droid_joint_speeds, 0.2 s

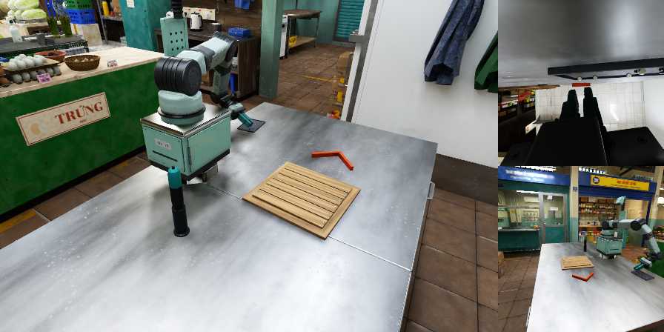R joints -102 80 19 78 -70 87 -24, -21 445 39, 88 -6 -46, 0 99 -12, 12. Camera 711 -725 649, -45 72 -53, 84 54 2

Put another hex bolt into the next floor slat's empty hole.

[-0.02, 0.13, -0.02, -0.12, -0.01, -0.02, 0.00, 0.87]
